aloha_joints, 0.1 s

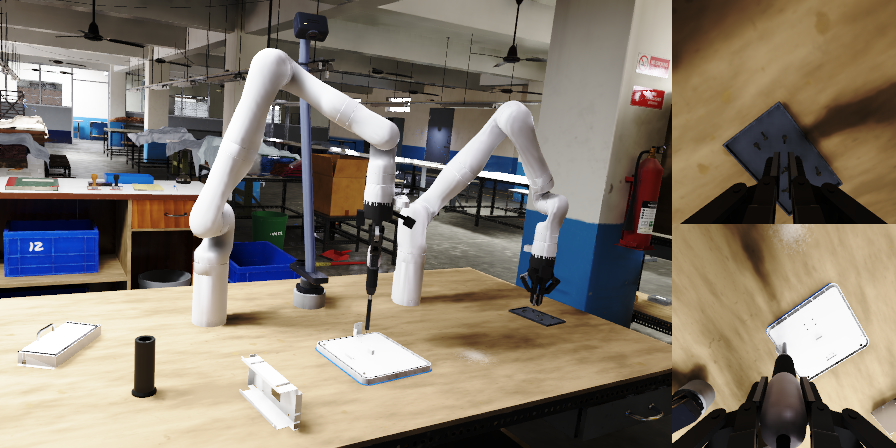R joints 39 22 -18 95 7 64 1, 324 13 232, 0 1 -100, 86 -50 -1, 34. L joints -40 38 27 111 -27 38 -64, 280 686 57, 0 -1 -100, 53 85 -1, 8. Camera 1456 -725 551, -86 47 -18, 47 88 8
[-0.695, 0.659, 0.476, 1.940, -0.479, 0.660, -1.111, 0.09, 0.686, 0.385, -0.308, 1.654, 0.118, 1.117, 0.019, 0.40]

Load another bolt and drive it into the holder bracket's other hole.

[-0.708, 0.683, 0.455, 1.952, -0.498, 0.618, -1.087, 0.11, 0.697, 0.361, -0.313, 1.686, 0.115, 1.103, 0.001, 0.00]
